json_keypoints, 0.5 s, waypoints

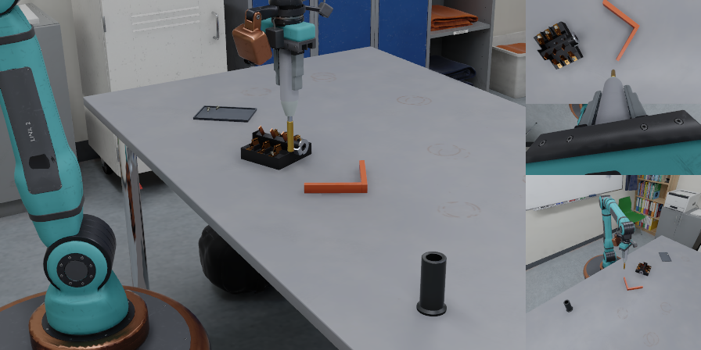R 311 -381 244, 0 0 -100, -35 -94 0, 38. Base. Camera -1161 -1178 764, 79 47 -40, 49 -87 -3
{"arm": {"points": [310.5, -380.8, 364.1, 320.6, -353.6, 244.2, 300.5, -407.7, 244.1]}, "base": [0.0, 0.0, 0.000]}

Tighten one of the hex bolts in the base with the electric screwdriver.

{"arm": {"points": [379.6, -289.7, 334.8, 385.2, -265.2, 215.0, 375.5, -311.9, 214.5]}, "base": [0.1, 0.3, 0.000]}
